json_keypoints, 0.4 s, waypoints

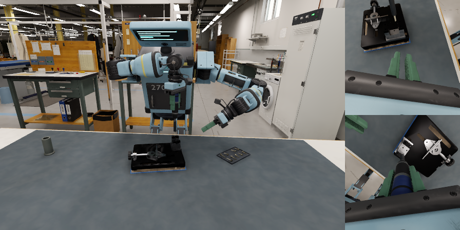R 470 78 1006, 0 0 -100, 86 -51 0, 31. L 443 228 882, 6 -80 -59, -95 13 -27, 13. Base. Camera 1337 123 1271, -94 -6 -33, -7 100 1
{"right": {"points": [469.9, 77.8, 1126.2, 447.4, 91.2, 1006.3, 491.7, 65.2, 1006.1]}, "left": {"points": [435.4, 324.4, 953.6, 427.4, 230.1, 878.0, 458.6, 226.0, 886.9]}, "base": [0.0, 0.0, 0.000]}

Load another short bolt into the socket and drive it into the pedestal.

{"right": {"points": [485.3, 66.3, 1085.4, 476.5, 71.4, 965.4, 493.9, 61.2, 965.4]}, "left": {"points": [468.3, 368.7, 967.0, 458.9, 319.0, 856.9, 486.2, 303.8, 866.3]}, "base": [-0.1, 0.1, 0.000]}
